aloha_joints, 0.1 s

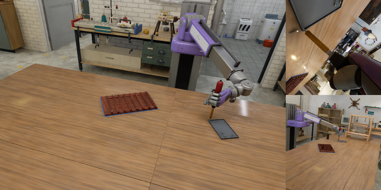R joints -32 73 205 -78 -87 12, 692 140 133, -11 -99 -11, 98 -9 -19, 0, tips 35 65 102, 19 31 74, 5 29 74, -9 26 68, -20 28 66. Torso joints 655. Base. Camera 1623 39 663, -83 -20 -52, -27 96 5
[-0.553, 1.271, 0.205, -1.365, -1.524, 0.206, 0.00, 0.035, 0.065, 0.102, 0.019, 0.031, 0.074, 0.005, 0.029, 0.074, -0.009, 0.026, 0.068, -0.020, 0.028, 0.066, 0.655, 0.000, 0.000, 0.000]

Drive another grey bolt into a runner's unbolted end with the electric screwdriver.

[-0.552, 1.275, 0.205, -1.370, -1.526, 0.201, 0.00, 0.034, 0.066, 0.102, 0.020, 0.031, 0.071, 0.005, 0.029, 0.074, -0.009, 0.026, 0.067, -0.018, 0.030, 0.053, 0.655, 0.000, 0.000, 0.000]
